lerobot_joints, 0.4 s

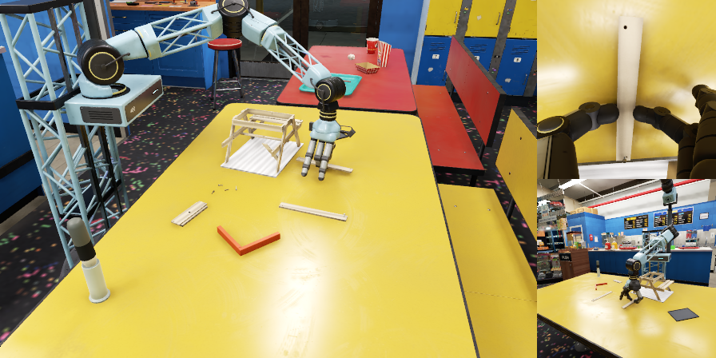R joints -36 74 -57 81 62 61 77, 832 51 20, -3 -5 -100, -32 -94 6, 18, tips 0 -22 158, 30 101 174, 0 19 160, -30 111 168. Torso joints 508. Base. Camera 826 -1326 729, -12 86 -49, 99 14 -1
{"j1.pos": -36.4, "j2.pos": 74.1, "j3.pos": -56.5, "j4.pos": 80.7, "j5.pos": 62.1, "j6.pos": 61.0, "j7.pos": 77.5, "grip.pos": 12, "thumb_x.pos": 0.0, "thumb_y.pos": -22.1, "thumb_z.pos": 157.7, "index_x.pos": 30.3, "index_y.pos": 100.5, "index_z.pos": 173.5, "middle_x.pos": 0.0, "middle_y.pos": 18.8, "middle_z.pos": 160.0, "ring_x.pos": -30.3, "ring_y.pos": 111.1, "ring_z.pos": 168.2, "t1.pos": 508.1, "forward.pos": 0.0, "left.pos": 0.0, "turn_left.pos": 0.0}

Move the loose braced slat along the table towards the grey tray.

{"j1.pos": -36.6, "j2.pos": 75.1, "j3.pos": -57.2, "j4.pos": 80.6, "j5.pos": 63.3, "j6.pos": 61.3, "j7.pos": 77.0, "grip.pos": 2, "thumb_x.pos": 0.0, "thumb_y.pos": -18.9, "thumb_z.pos": 156.5, "index_x.pos": 30.3, "index_y.pos": 100.7, "index_z.pos": 172.9, "middle_x.pos": 0.0, "middle_y.pos": 14.6, "middle_z.pos": 158.7, "ring_x.pos": -30.3, "ring_y.pos": 111.3, "ring_z.pos": 168.0, "t1.pos": 510.7, "forward.pos": 0.0, "left.pos": 0.1, "turn_left.pos": 0.0}
